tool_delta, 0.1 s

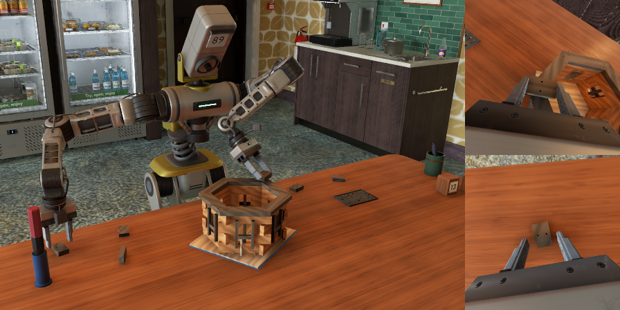R -530 787 1367, -1 100 0, 76 0 65, 56. L 112 634 1568, 61 69 -40, -53 -2 -85, 55. Base. Camera 827, 0 34 94, 100 -1 0

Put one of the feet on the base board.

R500500500 L498499501500500500490
